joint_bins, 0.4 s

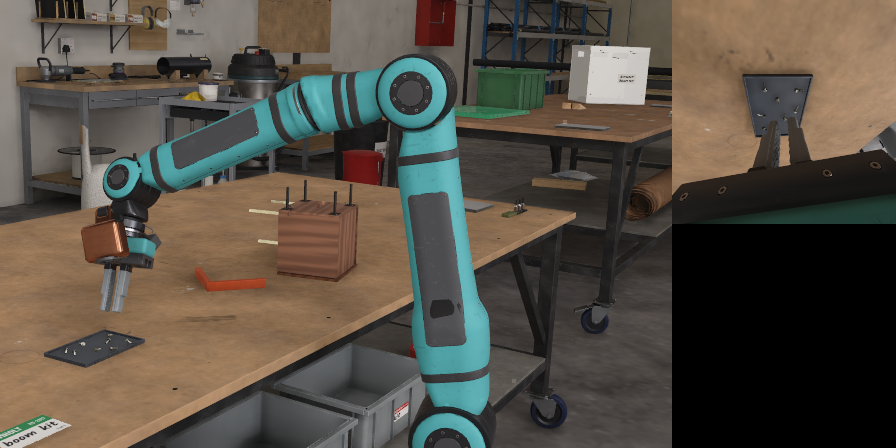R joints -17 5 111 27 69 -102, 613 265 71, -14 39 -91, -95 -32 1, 12. Base. Camera -501 1337 555, 51 -83 -21, -85 -53 3

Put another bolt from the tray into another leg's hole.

127 129 128 128 127 128 28 128 128 128
